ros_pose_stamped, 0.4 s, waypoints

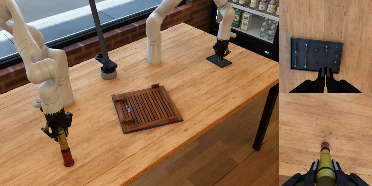R 469 -520 940, -1 0 -100, -17 98 0, 33. L 370 625 809, 0 0 -100, 100 2 0, 2. Camera 1337 -752 1770, -64 47 -61, 62 79 -4
right_pose: {position: {x: 0.4691, y: -0.5203, z: 0.9403}, orientation: {x: 0.087, y: -0.996, z: -0.002, w: 0.003}}
right_gripper: {position: 0.0327}
left_pose: {position: {x: 0.3704, y: 0.6250, z: 0.8091}, orientation: {x: 0.698, y: 0.716, z: 0.000, w: 0.000}}
left_gripper: {position: 0.0021}

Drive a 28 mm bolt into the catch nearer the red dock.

right_pose: {position: {x: 0.4692, y: -0.5203, z: 0.9403}, orientation: {x: 0.088, y: -0.996, z: -0.002, w: -0.001}}
right_gripper: {position: 0.0230}
left_pose: {position: {x: 0.3703, y: 0.6250, z: 0.8291}, orientation: {x: 0.702, y: 0.712, z: 0.000, w: -0.001}}
left_gripper: {position: 0.0022}
